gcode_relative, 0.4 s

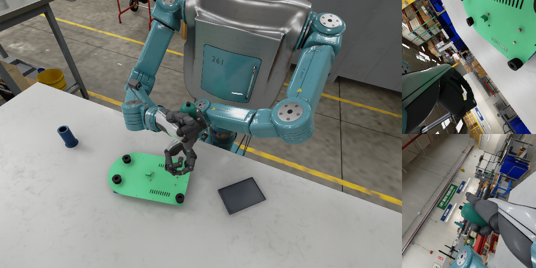R 471 51 1174, -50 76 42, 83 55 -1, 0, tips 65 96 78, 21 30 75, 5 30 60. L 517 -1 932, 80 55 -22, -57 82 0, 0, tips 18 -39 106, 19 -51 108, 7 -43 70. Base. Camera 790 129 1490, -61 -19 -77, -38 92 7

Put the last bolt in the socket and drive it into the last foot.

T1 G91 G1 X-3.7 Y-19.0 Z-16.7 A-0.5 B0.1 C10.7 S0.0
